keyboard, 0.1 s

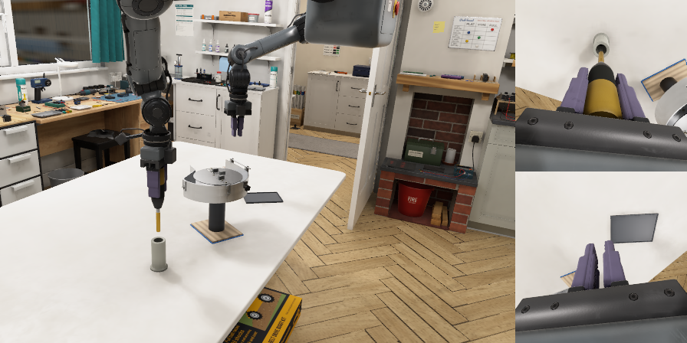R -56 400 1578, 0 100 0, 94 0 35, 13. L -233 419 1012, 0 100 0, 16 0 99, 36. Base. Camera 652, 2 33 94, 100 -6 0

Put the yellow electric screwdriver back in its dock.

L> f6 x9
